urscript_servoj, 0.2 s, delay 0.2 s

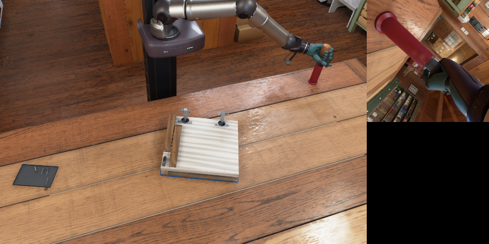R joints -59 78 28 59 23 -46 -140, 407 722 159, 97 25 -5, -26 95 -20, 0, tips 35 63 103, 20 37 69, 5 35 70, -9 28 69, -21 27 68. Torso joints 702. Base. Camera 1362 -338 1087, -64 21 -74, 31 95 1
servoj([-1.0297, 1.3622, 0.4835, 1.0313, 0.4095, -0.8098, -2.4377])
rq_move(255)
set_thumb([0.035, 0.063, 0.103])
set_index([0.020, 0.037, 0.069])
set_middle([0.005, 0.035, 0.070])
set_ring([-0.009, 0.028, 0.069])
set_little([-0.021, 0.027, 0.068])
set_torso([0.702])
set_base([0.000, 0.000, 0.0000])

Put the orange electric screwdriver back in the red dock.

servoj([-1.0296, 1.3611, 0.4839, 1.0345, 0.4104, -0.8111, -2.4378])
rq_move(193)
set_thumb([0.021, 0.004, 0.127])
set_index([0.023, 0.076, 0.127])
set_middle([0.005, 0.066, 0.119])
set_ring([-0.012, 0.054, 0.112])
set_little([-0.024, 0.039, 0.090])
set_base([0.000, 0.000, 0.0001])
